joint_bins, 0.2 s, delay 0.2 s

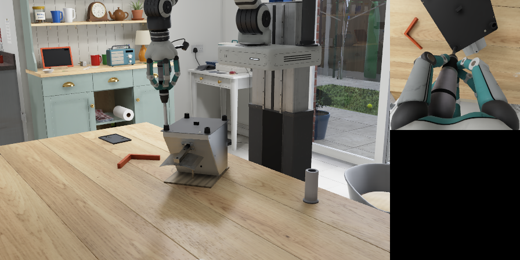R joints -19 34 94 -3 57 -20, 588 168 341, -7 -7 -99, 76 64 -10, 18, tips 0 -31 149, 16 -3 146, 5 8 141, -6 10 143, -18 3 145. Torso joints 835. Base. Camera 1339 1481 571, -54 -81 -24, -83 56 -2

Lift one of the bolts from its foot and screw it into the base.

126 126 131 124 125 89 5 128 128 128 128 127 128 128 128 128 129 128 128 128 128 128 128 128 128 128
